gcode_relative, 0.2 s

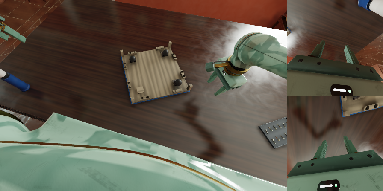R 479 -192 862, 1 1 -100, 86 52 1, 54. L 380 611 992, 30 4 -95, -12 99 0, 64. Base. Camera 138 18 1319, 42 13 -90, 29 -96 0

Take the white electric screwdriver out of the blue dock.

T2 G91 G1 X-33.9 Y24.5 Z9.8 A0.0 B-0.2 C-2.3 S63.6
